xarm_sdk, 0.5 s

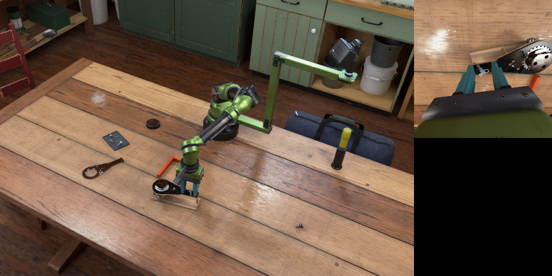R 475 110 79, 1 0 -100, 21 -98 0, 38. Camera 1486 705 1348, -67 -35 -65, -49 87 3
arm.set_servo_cartesian([474.9, 110.4, 79.4, 180.0, -0.3, 12.2])
arm.set_gripper_position(345)

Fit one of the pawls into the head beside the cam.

arm.set_servo_cartesian([474.9, 110.4, 81.4, 180.0, -0.3, 12.7])
arm.set_gripper_position(1)
